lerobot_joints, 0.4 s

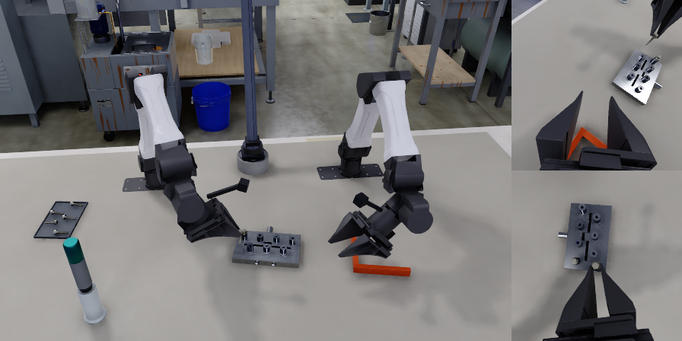R joints 18 17 103 50 63 106, 393 -68 90, 2 49 -87, 100 7 6, 14. L joints -2 22 109 34 42 110, 466 160 89, 21 -73 -65, -96 -26 -1, 45. Camera 1211 -80 847, -81 6 -58, 8 100 -1
{"right_j1.pos": 18.4, "right_j2.pos": 16.5, "right_j3.pos": 102.9, "right_j4.pos": 49.5, "right_j5.pos": 62.7, "right_j6.pos": 106.2, "right_grip.pos": 18, "left_j1.pos": -2.0, "left_j2.pos": 21.8, "left_j3.pos": 108.6, "left_j4.pos": 33.8, "left_j5.pos": 42.2, "left_j6.pos": 110.0, "left_grip.pos": 61}

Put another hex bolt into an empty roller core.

{"right_j1.pos": 20.6, "right_j2.pos": 18.3, "right_j3.pos": 103.6, "right_j4.pos": 47.6, "right_j5.pos": 60.3, "right_j6.pos": 110.3, "right_grip.pos": 14, "left_j1.pos": -2.0, "left_j2.pos": 21.8, "left_j3.pos": 108.6, "left_j4.pos": 33.8, "left_j5.pos": 42.2, "left_j6.pos": 110.0, "left_grip.pos": 61}
